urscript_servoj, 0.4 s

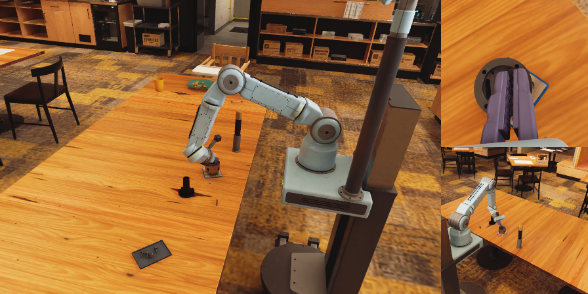R joints -8 61 8 102 -76 83 -35, 494 -27 91, -30 -76 -57, -93 36 0, 4. Torso joints 585. Base. Camera 223 1225 881, 17 -85 -49, -97 -22 4
servoj([-0.1461, 1.0717, 0.1313, 1.7772, -1.3350, 1.4508, -0.6176])
rq_move(241)
set_torso([0.585])
set_base([0.000, 0.000, 0.0000])

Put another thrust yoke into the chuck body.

servoj([-0.1377, 1.0782, 0.1463, 1.7757, -1.3477, 1.4595, -0.6089])
rq_move(255)
set_torso([0.584])
